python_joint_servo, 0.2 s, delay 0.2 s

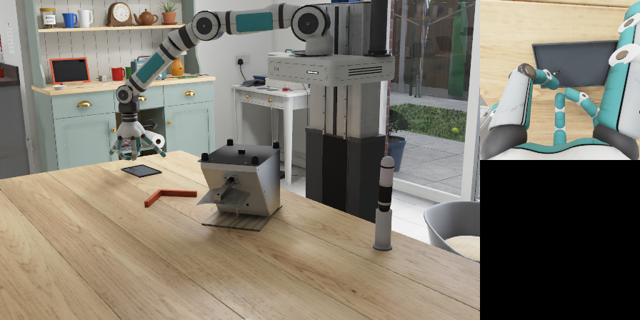R joints 49 84 48 0 49 -88, 505 -516 46, -1 1 -100, 78 62 0, 16, tips 0 -16 133, 112 -37 130, 9 13 132, -9 13 133, -113 -37 129. Torso joints 835. Base. Camera 1339 1481 571, -54 -81 -24, -83 56 -2
arm.servo_j([0.861, 1.465, 0.836, 0.004, 0.849, -1.532])
arm.gripper.move(0.016)
arm.move_thumb(0.000, -0.016, 0.133)
arm.move_index(0.112, -0.037, 0.130)
arm.move_middle(0.009, 0.013, 0.132)
arm.move_ring(-0.009, 0.013, 0.133)
arm.move_little(-0.113, -0.037, 0.129)
torso.move(0.835)
base.move(0.000, 0.000, 0.000)

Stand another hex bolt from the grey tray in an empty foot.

arm.servo_j([0.873, 1.562, 0.684, 0.004, 0.895, -1.554])
arm.move_index(0.113, -0.036, 0.129)
arm.move_middle(0.009, 0.013, 0.133)
